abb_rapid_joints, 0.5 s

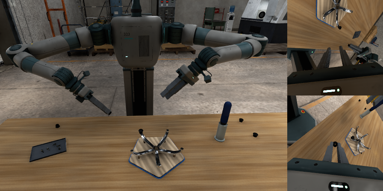R joints 69 65 -88 128 -82 45 -76, 443 -157 122, 0 68 -73, 80 44 41, 16. L joints 78 65 -86 132 -76 49 -87, 440 139 203, -1 -70 -72, 58 -59 56, 34. Torso joints 689. Camera 1173 22 586, -89 1 -46, 2 100 -1
T_ROB_R: MoveAbsJ [68.5,65.5,-87.5,127.8,-82.2,45.5,-75.8], vmax, fine, tool0;
T_ROB_R: g_MoveTo 16.2;
T_ROB_L: MoveAbsJ [78.0,65.1,-85.6,131.8,-75.9,49.1,-86.9], vmax, fine, tool0;
T_ROB_L: g_MoveTo 34.1;
Set_torso [689.0];

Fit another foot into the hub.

T_ROB_R: MoveAbsJ [54.3,66.6,-77.1,119.9,-52.4,37.7,-126.8], vmax, fine, tool0;
T_ROB_R: g_MoveTo 7.0;
T_ROB_L: MoveAbsJ [66.4,58.4,-86.6,126.0,-65.7,28.7,-76.4], vmax, fine, tool0;
Set_torso [685.3];
